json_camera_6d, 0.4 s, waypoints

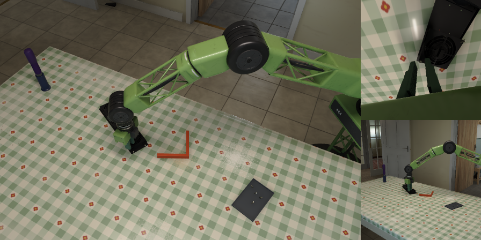R -208 107 1256, 0 63 78, 38 -72 58, 20. Base. Camera 1084, 0 -63 -78
{"arm": {"position": [-0.208, 0.107, 1.256], "rotation": [-0.926, -0.292, 0.240, 0.378, -0.722, 0.580], "gripper": 0.020}, "base": [0.000, 0.000, 0.000]}

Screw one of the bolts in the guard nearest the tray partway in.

{"arm": {"position": [-0.208, 0.106, 1.256], "rotation": [-0.988, -0.117, 0.100, 0.154, -0.770, 0.619], "gripper": 0.020}, "base": [0.000, 0.000, 0.000]}
